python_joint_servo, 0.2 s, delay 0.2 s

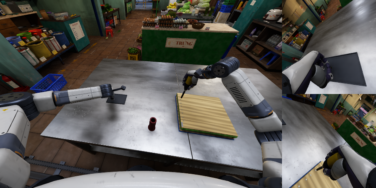R joints 41 52 -25 108 59 -81 18, 570 -293 190, 0 7 -100, 97 26 2, 27, tips 15 24 124, 24 65 125, 5 67 125, -10 43 56, -22 42 51. L joints 74 44 -98 99 34 -70 92, 605 223 24, 3 2 -100, -94 -35 -4, 0, tips 18 -41 106, 19 -54 107, 7 -44 64, -10 -42 58, -22 -41 53. Torso joints 648. Base. Head 0 48. Camera 129 0 598, 67 0 -74, 0 -100 0
right.servo_j([0.714, 0.915, -0.431, 1.882, 1.036, -1.410, 0.314])
right.gripper.move(0.027)
right.move_thumb(0.015, 0.024, 0.124)
right.move_index(0.024, 0.065, 0.125)
right.move_middle(0.005, 0.067, 0.125)
right.move_ring(-0.010, 0.043, 0.056)
right.move_little(-0.022, 0.042, 0.051)
left.servo_j([1.287, 0.763, -1.710, 1.725, 0.588, -1.223, 1.604])
left.gripper.move(0.000)
left.move_thumb(0.018, -0.041, 0.106)
left.move_index(0.019, -0.054, 0.107)
left.move_middle(0.007, -0.044, 0.064)
left.move_ring(-0.010, -0.042, 0.058)
left.move_little(-0.022, -0.041, 0.053)
torso.move(0.648)
base.move(0.000, 0.000, 0.000)
head.move(0.001, 0.837)

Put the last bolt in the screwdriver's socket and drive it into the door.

right.servo_j([0.725, 0.889, -0.424, 1.910, 1.028, -1.423, 0.388])
right.gripper.move(0.012)
right.move_thumb(0.018, 0.053, 0.114)
right.move_index(0.022, 0.053, 0.122)
right.move_middle(0.005, 0.053, 0.119)
right.move_ring(-0.010, 0.044, 0.056)
right.move_little(-0.021, 0.041, 0.052)
left.servo_j([1.352, 0.785, -1.707, 1.768, 0.649, -1.240, 1.570])
left.move_thumb(0.018, -0.043, 0.104)
left.move_index(0.020, -0.051, 0.106)
left.move_ring(-0.010, -0.042, 0.057)
left.move_little(-0.021, -0.041, 0.053)
torso.move(0.645)
